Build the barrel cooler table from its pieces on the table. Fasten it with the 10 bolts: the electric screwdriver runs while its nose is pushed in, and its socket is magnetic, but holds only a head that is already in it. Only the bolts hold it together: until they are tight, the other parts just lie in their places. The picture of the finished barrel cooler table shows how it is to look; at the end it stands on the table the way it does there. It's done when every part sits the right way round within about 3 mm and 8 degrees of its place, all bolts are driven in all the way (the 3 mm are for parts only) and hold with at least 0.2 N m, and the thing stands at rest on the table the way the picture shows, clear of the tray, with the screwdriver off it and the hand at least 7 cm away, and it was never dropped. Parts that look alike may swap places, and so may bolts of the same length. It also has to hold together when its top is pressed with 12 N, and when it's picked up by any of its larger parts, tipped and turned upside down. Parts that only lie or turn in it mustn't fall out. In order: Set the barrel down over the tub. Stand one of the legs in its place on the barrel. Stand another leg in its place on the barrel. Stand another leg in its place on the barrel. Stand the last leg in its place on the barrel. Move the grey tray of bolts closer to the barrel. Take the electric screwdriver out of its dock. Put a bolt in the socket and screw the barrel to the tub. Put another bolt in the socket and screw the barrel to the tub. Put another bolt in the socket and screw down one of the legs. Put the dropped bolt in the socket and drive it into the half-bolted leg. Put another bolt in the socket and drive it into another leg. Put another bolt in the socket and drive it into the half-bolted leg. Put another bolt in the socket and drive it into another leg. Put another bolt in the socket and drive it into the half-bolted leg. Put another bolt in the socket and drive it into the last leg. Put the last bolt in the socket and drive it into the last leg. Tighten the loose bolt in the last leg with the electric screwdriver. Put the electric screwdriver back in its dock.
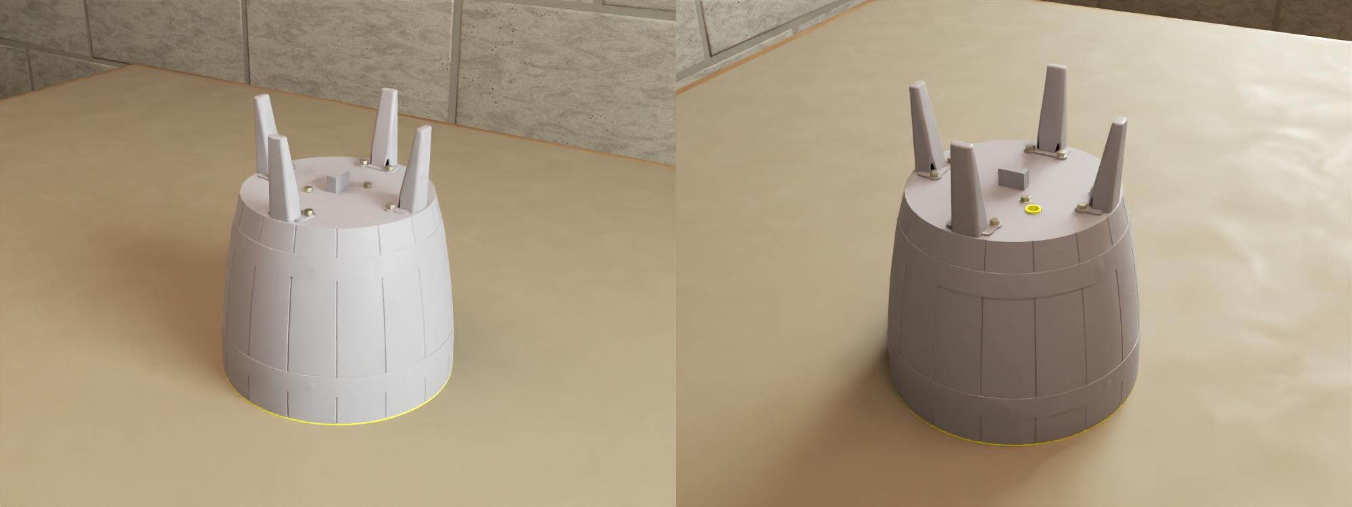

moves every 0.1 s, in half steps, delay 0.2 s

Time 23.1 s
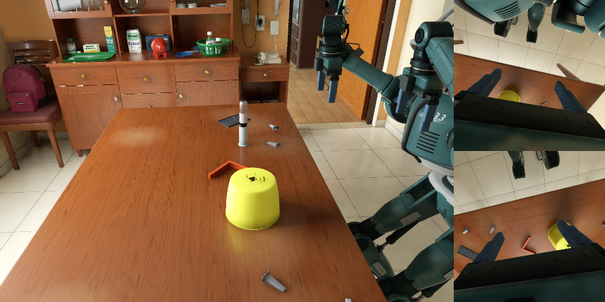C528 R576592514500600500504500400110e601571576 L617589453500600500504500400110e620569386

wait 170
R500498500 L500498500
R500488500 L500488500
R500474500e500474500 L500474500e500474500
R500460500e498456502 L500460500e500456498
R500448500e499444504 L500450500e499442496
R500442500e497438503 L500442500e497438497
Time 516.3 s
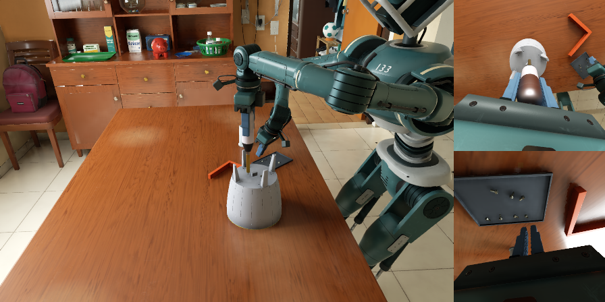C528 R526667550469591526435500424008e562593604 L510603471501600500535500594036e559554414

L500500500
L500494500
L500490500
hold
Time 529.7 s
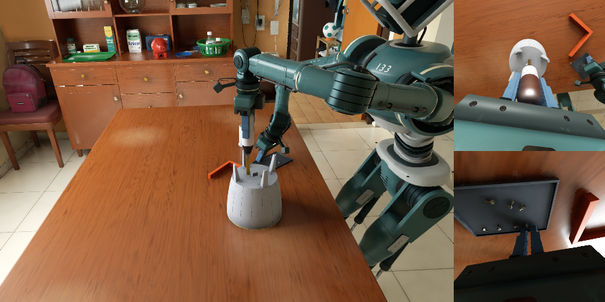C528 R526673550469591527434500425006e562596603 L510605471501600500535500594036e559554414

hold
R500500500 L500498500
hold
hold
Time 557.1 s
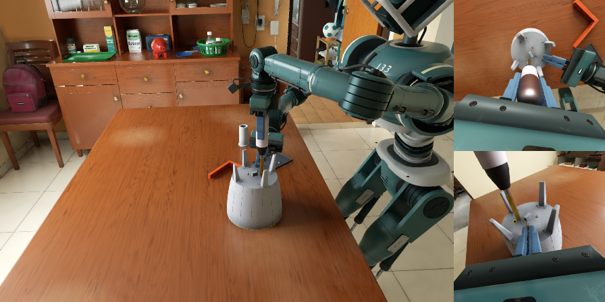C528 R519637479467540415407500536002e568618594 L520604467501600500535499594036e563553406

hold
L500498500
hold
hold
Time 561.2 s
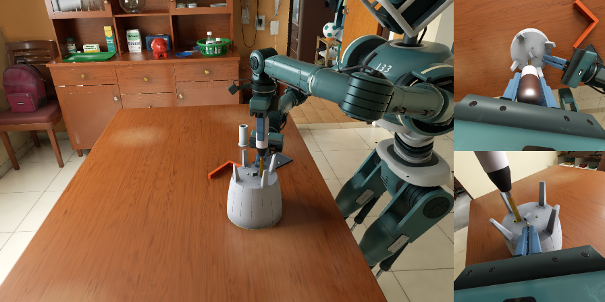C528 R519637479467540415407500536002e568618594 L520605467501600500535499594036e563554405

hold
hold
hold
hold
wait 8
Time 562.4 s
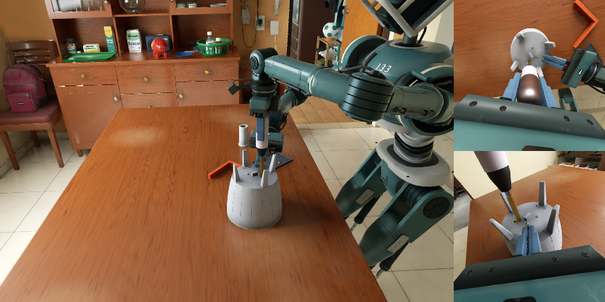C528 R519637479467540415407500536002e568618594 L520605467501600501535499594036e563554405

hold
hold
hold
hold
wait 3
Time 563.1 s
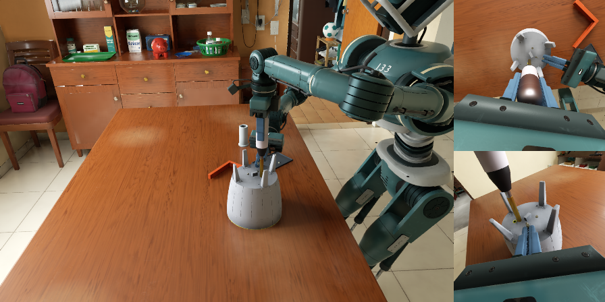C528 R519637479467540415407500536002e568618594 L520605467501600501535499594036e563554405

hold
hold
hold
hold
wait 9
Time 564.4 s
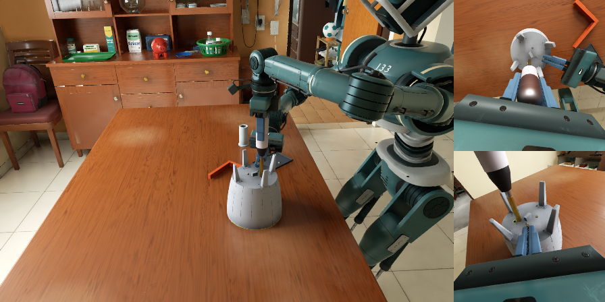C528 R519637479467540415407500536002e568618594 L520605467501600501535499594036e563554405

hold
hold
hold
hold
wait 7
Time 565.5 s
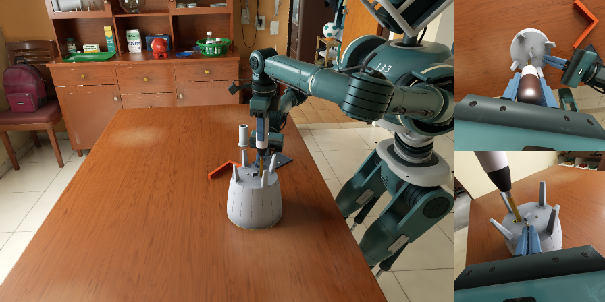C528 R519637479467540415407500536002e568618594 L520605467501600501535499594036e563554405

hold
hold
hold
hold
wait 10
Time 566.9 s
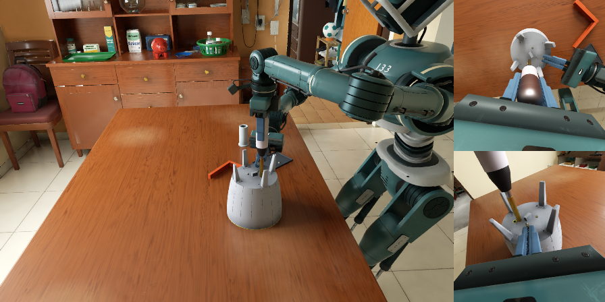C528 R519637479467540415407500536002e568618594 L520605467501600501535499594036e563554405

hold
hold
hold
hold
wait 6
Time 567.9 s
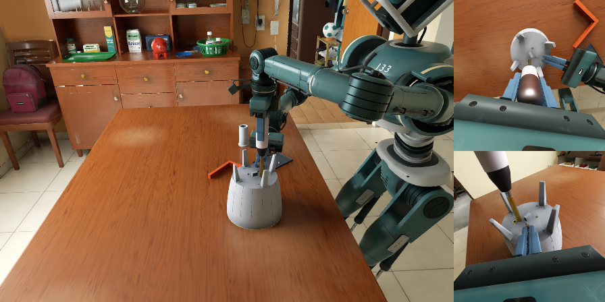C528 R519637479467540415407500536002e568618594 L520605467501600501535499594036e563554405

hold
hold
hold
hold
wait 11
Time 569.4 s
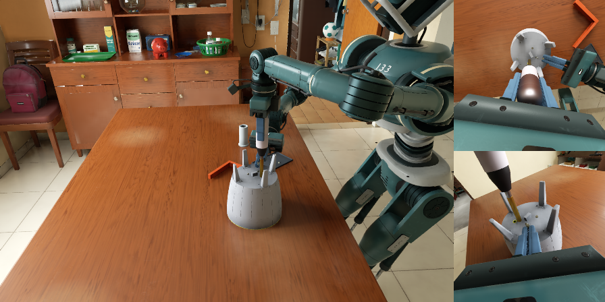C528 R519637479467540415407500536002e568618594 L520605467501600501535499594036e563554405

hold
hold
hold
hold
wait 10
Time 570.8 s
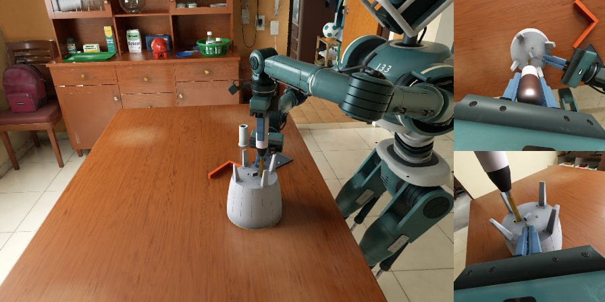C528 R519637479467540415407500536002e568618594 L520605467501600501535499594036e563554405

hold
hold
hold
hold
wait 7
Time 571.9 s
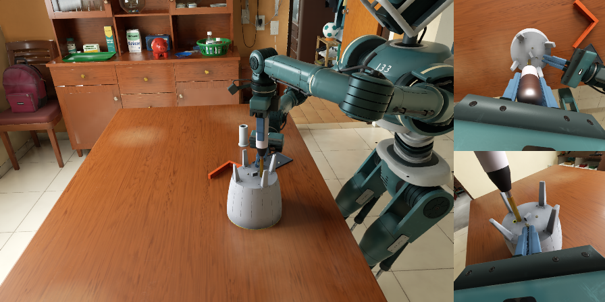C528 R519637479467540415407500536002e568618594 L520605467501600501535499594036e563554405

hold
hold
hold
hold
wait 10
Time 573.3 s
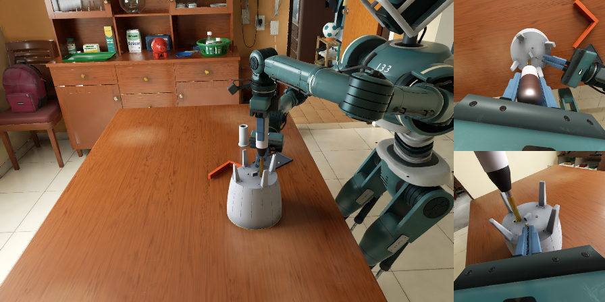C528 R519637479467540415407500536002e568618594 L520605467501600501535499594036e563554405

hold
hold
hold
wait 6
L500492500
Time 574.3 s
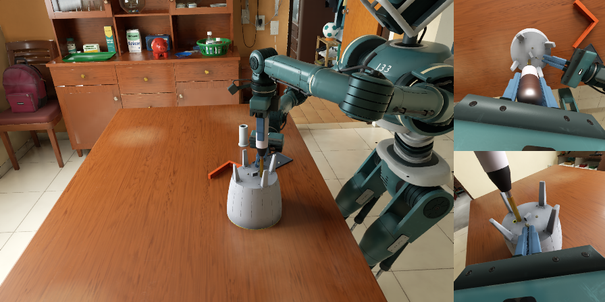C528 R519637479467540415407500536002e568618594 L520605467501600501535499594036e563554405

L500484500
L500470500
L499460504
L496462521
L492470541
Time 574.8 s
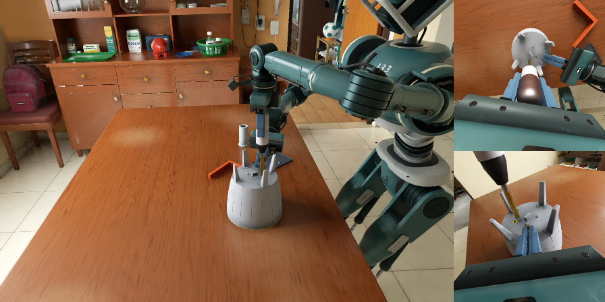C528 R519637479467540415407500536002e568618594 L520600467501600500535500594036e564552406

L492484549
L492494547
L495502532
L496504517
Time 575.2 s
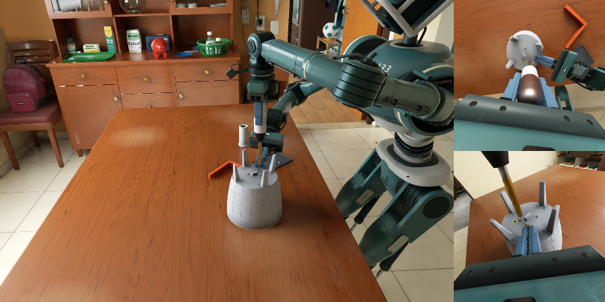C528 R519637479467540415407500536002e568618594 L519596476501600500535500594036e560549414

hold
R500508502 L498500502
hold
hold
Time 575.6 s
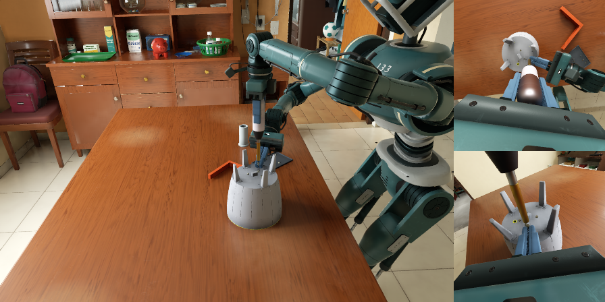C528 R519637479467540415407500536002e568618594 L518597478501600500535500594036e559550416

hold
hold
hold
hold
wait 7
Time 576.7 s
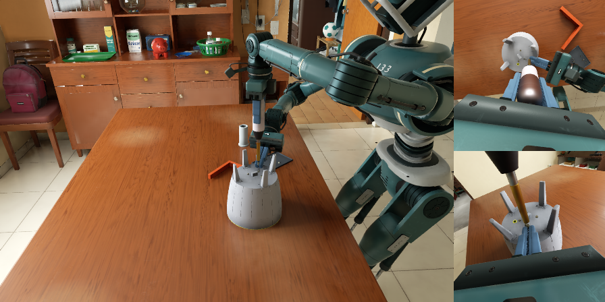C528 R519637479467541415407500536002e568618594 L518597478501600500535500594036e559550416

hold
hold
hold
hold
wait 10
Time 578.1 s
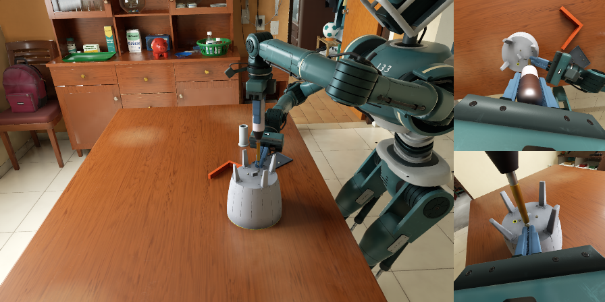C528 R519637479467541415407500536002e568618594 L518597478501600500535500594036e559550416

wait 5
L500500500
L500504500
L500506500
L500506500
